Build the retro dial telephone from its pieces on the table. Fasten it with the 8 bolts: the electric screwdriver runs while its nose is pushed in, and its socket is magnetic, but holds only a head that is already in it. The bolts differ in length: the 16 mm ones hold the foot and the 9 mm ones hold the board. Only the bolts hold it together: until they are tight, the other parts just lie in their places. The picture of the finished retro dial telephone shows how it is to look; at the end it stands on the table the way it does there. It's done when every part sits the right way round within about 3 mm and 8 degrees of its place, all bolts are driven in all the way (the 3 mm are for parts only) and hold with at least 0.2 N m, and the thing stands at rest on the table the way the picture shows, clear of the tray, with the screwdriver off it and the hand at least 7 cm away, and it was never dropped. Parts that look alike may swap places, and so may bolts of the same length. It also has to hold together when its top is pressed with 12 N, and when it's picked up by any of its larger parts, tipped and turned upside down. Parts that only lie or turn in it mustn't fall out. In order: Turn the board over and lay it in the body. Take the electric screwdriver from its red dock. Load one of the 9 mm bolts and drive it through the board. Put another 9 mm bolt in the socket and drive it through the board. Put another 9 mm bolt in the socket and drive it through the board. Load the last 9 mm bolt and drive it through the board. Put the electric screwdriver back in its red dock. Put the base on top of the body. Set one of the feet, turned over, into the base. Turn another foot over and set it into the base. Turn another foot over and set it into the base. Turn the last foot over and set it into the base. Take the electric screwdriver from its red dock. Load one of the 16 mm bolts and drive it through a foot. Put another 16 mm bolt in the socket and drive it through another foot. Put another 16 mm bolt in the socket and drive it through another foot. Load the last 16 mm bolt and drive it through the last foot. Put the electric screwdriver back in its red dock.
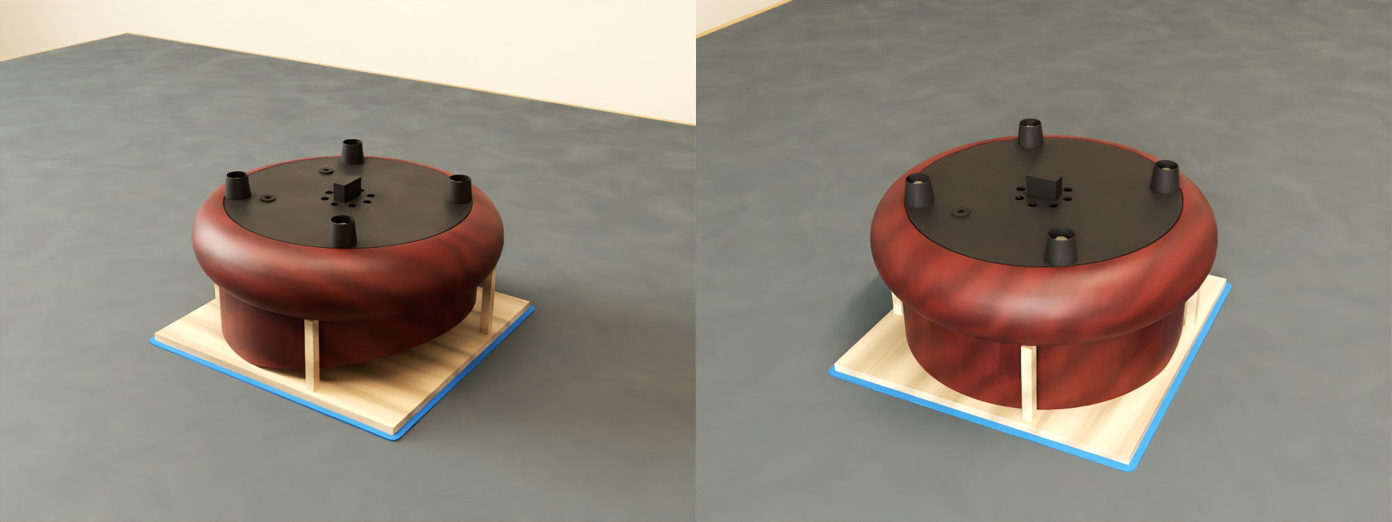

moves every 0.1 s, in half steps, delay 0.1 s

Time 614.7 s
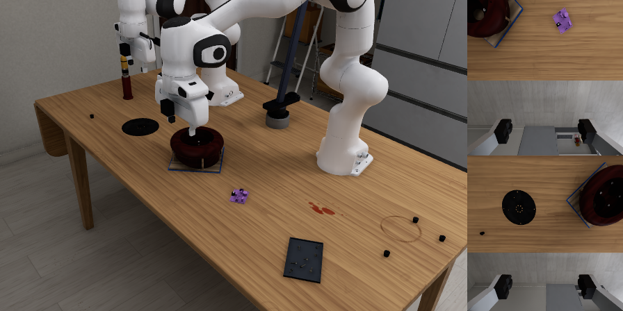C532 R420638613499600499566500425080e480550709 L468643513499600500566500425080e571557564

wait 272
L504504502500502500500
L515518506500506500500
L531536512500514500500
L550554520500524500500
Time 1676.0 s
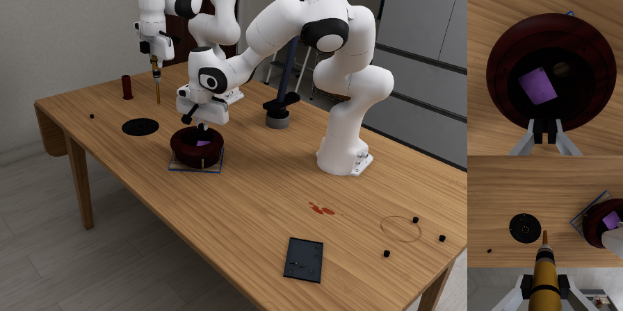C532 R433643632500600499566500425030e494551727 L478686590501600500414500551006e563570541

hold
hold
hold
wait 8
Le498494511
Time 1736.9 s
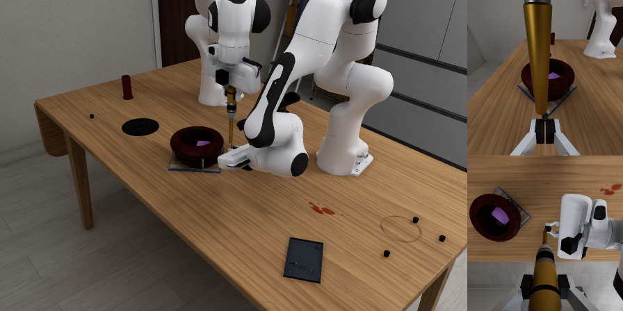C532 R503635547499600499566500425030e478568663 L504680547437529572575499566002e577560549

R504506502 L500498500
hold
R501500502
hold
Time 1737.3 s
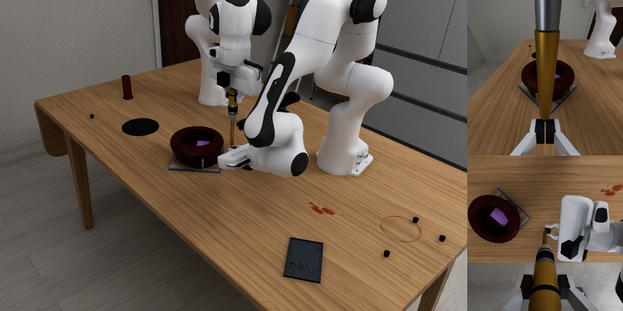C532 R504637547499600499566500425030e478568663 L504680547437529572575499566002e577559549

hold
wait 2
R499498498
hold
hold
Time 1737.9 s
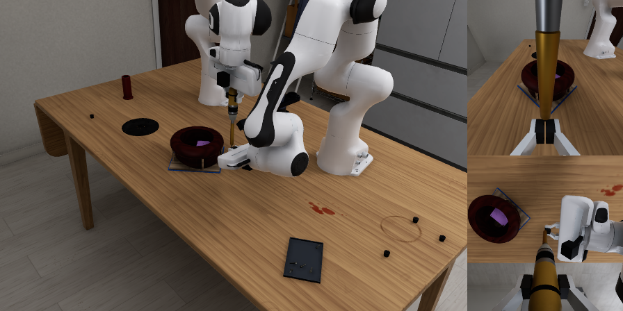C532 R504637547499600499566500425030e478568664 L504680547437529572575499566002e577559549

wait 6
R500504500
R500506500
R498508501
R498508501
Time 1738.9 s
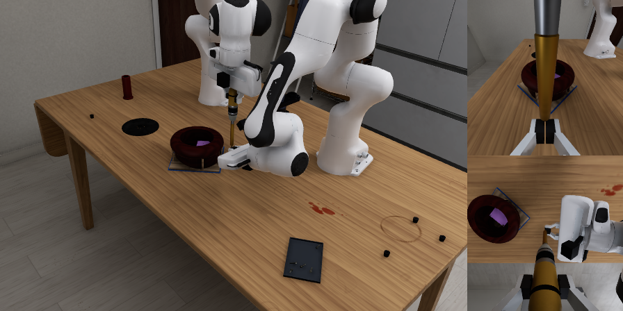C532 R504637547499600499566500425030e478568663 L504680547437529572575499566002e577560549

L500498500
R500508500
R500510500
hold
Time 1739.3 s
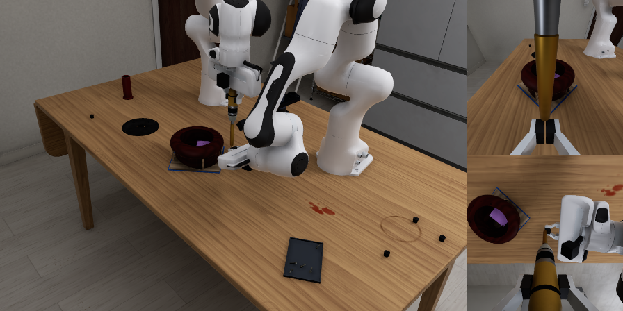C532 R504638547499600499566499425030e478568663 L504681547437529572575499566002e577560549

R500510500
hold
R500510500
hold
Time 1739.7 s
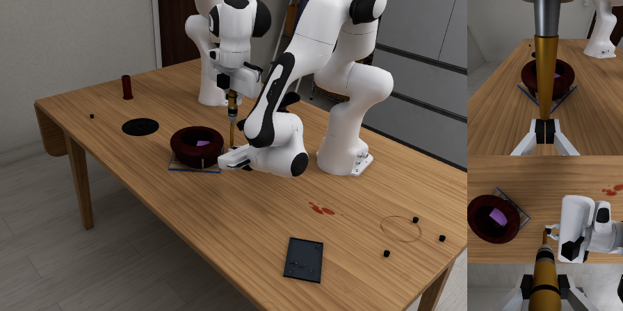C532 R504638547499600499566500425030e478568663 L504681547437530572575499566001e577560549

hold
hold
hold
hold
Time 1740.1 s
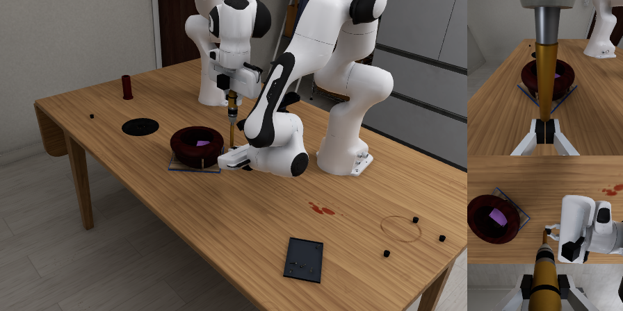C532 R504639547499600499566500425030e478569663 L504681547437529572575499566001e577560549

Re515496504
hold
hold
R500508500
hold
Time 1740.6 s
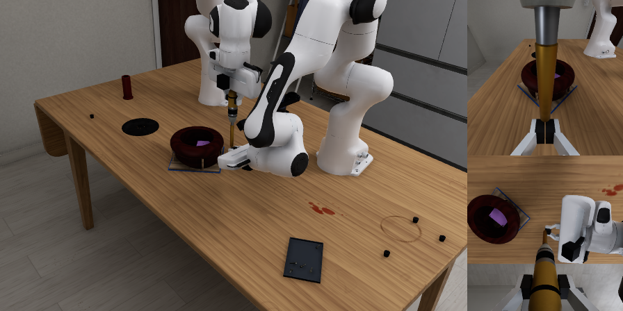C532 R504639547499600499566500425030e480568663 L504681547437529572575499566001e577560549

R500510500
hold
hold
hold
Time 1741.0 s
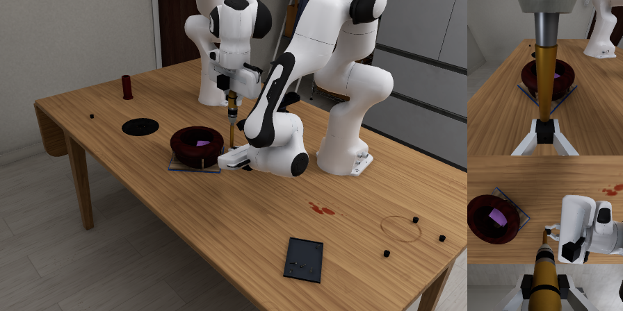C532 R504639547499600499566500425030e480568663 L504681547437529572575499566001e577560549

hold
hold
hold
hold
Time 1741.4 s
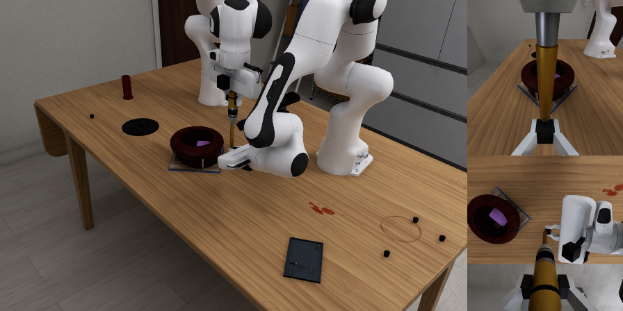C532 R504639547500600500566500425029e480568663 L504681547437529572575499566000e577560549

R500504500
R499502498
R499502498
hold
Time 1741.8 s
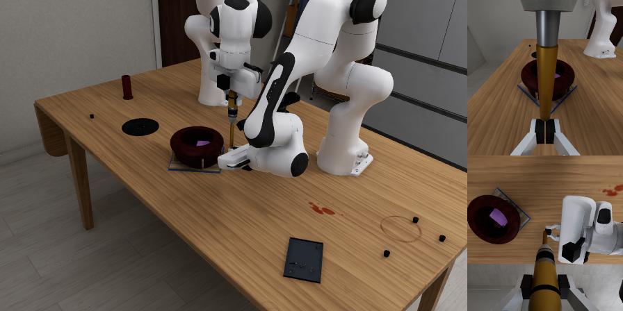C532 R504639547499600499566500425030e480568663 L504681547437529572575499566001e577560549

hold
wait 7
L500498500500500500516
hold
hold
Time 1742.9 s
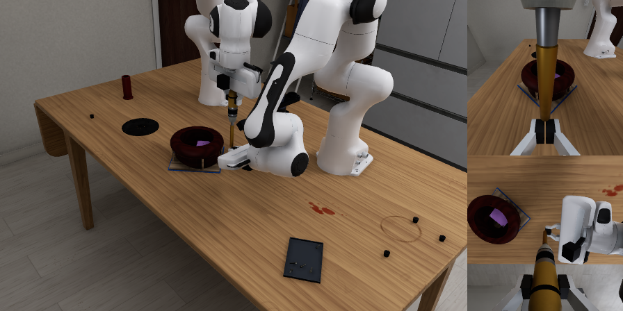C532 R504639547499600499566500425030e480568663 L504681547437529572575499566003e577560549

hold
hold
hold
hold
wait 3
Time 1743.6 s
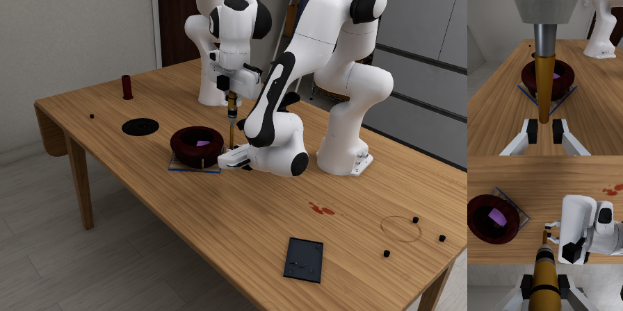C532 R504639547499600499566500425030e480568663 L504680547437529572575499566018e577559549

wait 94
R491498512 L506498495
R480498533 L515494484
R462494556 L522490473
R452490576 L524490469
R443488585 L526492465496502501500
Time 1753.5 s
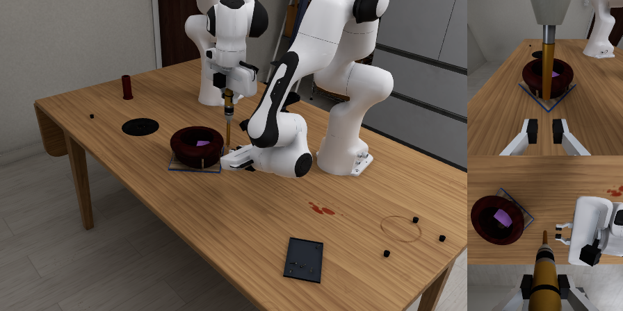C532 R500639553499600499566499425030e479564670 L507679544437529572575499566018e579559549

R443490588 L528496454488504504500
R441496589 L530498440472508506500
R441500589 L533500423455514506500
R443508588 L533502410442520509494
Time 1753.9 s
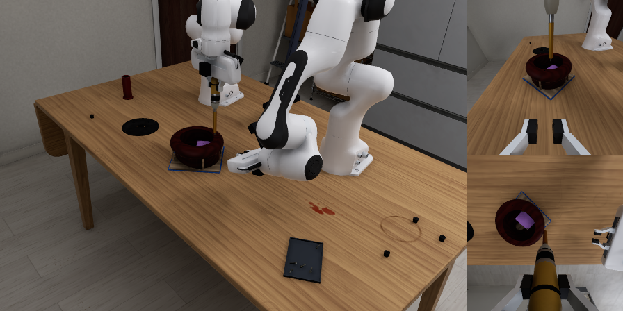C532 R488638572499600498566499425030e481554688 L513678534438535571577508564018e582558549

R443518585 L534506405436526508500
R452530573 L534506402435530506500
R464536555 L532506399435534506504
R476536535 L531510397437536502500
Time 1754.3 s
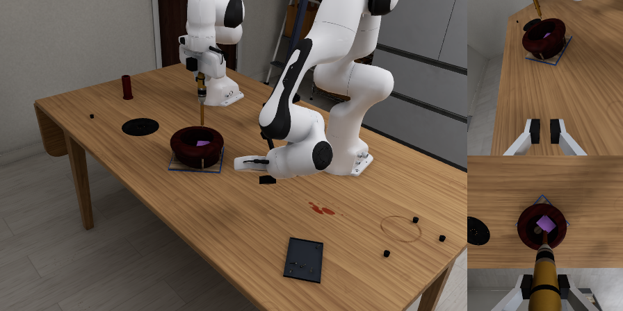C532 R477642589500600498566499425030e485550702 L520679515447560560585536539012e585556551

R488532517 L529512396438540501500
R496526505 L528514397440542497500
R500526500 L528518397444544495500
R500526500 L525518396444548492500
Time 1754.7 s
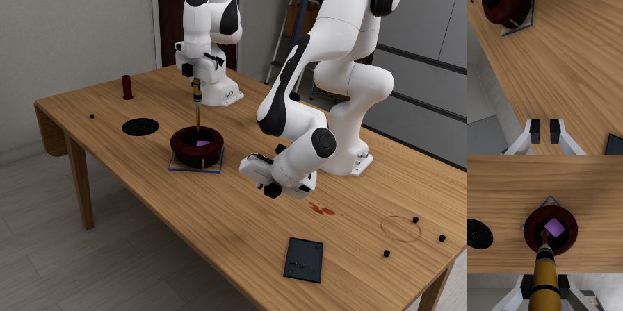C532 R474649594499600499566500425030e485550703 L526681493460581542589546494012e584557549

R501528502 L525520396447550490500
R501526502 L523522400449552486500
R500526500 L525528399454552482500
R500520500 L521534402457552480500
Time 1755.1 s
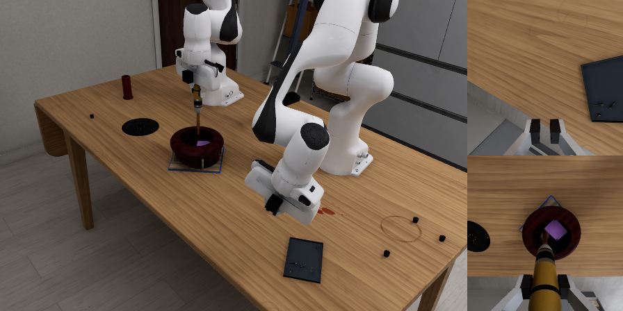C532 R474655594499600499566500425030e484551700 L532685471478595520580530448012e581561543

L524538405462548479500
L519540416471536484500
L516544428484518492500
L509544448
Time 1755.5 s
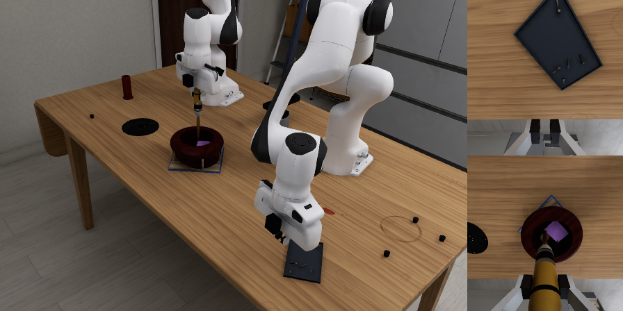C532 R474657594499600499566500425030e483551699 L536692451494600499559503419012e576568535

L504540472
L500526490498500501500
L500514497
hold
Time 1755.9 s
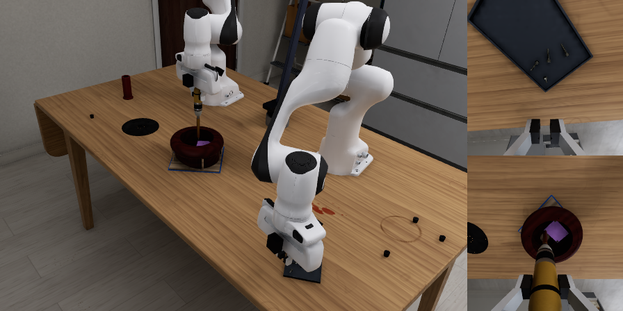C532 R474657594499600499566500425030e483551699 L538700444495600497557500418012e574574528

hold
hold
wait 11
R500500500
R500502497
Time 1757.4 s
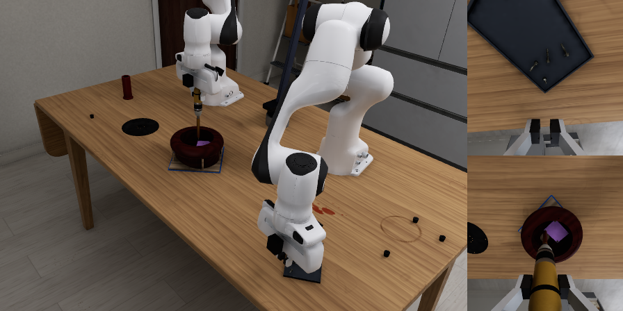C532 R474657594499600499566500425030e483551699 L538700444495600497557500418012e574574528

R502506499
R502506499
R500504500
hold
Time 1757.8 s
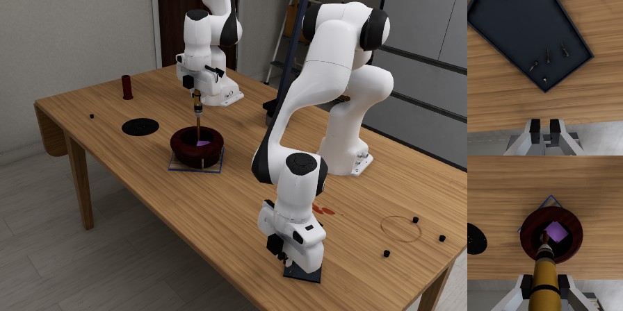C532 R474659594499600499566500425030e483551698 L538700444495600497557500418012e574574528

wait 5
R500500500
hold
R500502500
hold
hold
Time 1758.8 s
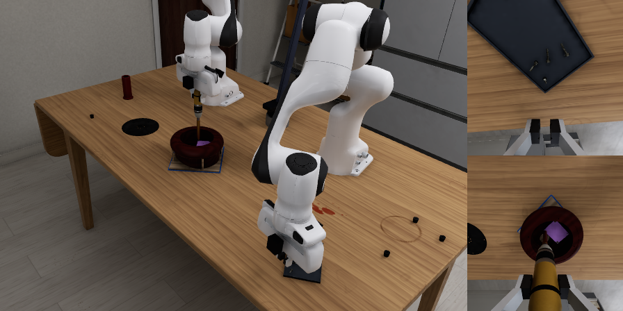C532 R474659594499600499566500425030e483551698 L538700444495600497557500418012e574574528

R500500500
hold
R500502500
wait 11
R503500500
hold
R502500503
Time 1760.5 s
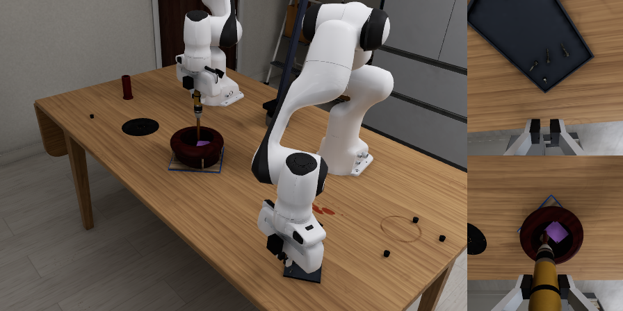C532 R474659594499600499566500425030e483551698 L538700444495600497557500418012e574574528

hold
R497498500
R496500498
hold
